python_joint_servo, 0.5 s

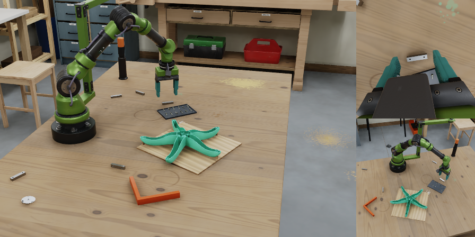R joints -30 41 32 94 -36 58 -67, 270 381 50, -4 7 -100, 86 50 0, 70. Camera 788 -1380 809, -23 87 -44, 97 25 -1
arm.servo_j([-0.519, 0.707, 0.556, 1.647, -0.635, 1.010, -1.177])
arm.gripper.move(0.070)

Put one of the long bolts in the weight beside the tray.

arm.servo_j([-0.661, 0.647, 0.435, 1.585, -0.854, 1.295, -1.243])
arm.gripper.move(0.094)
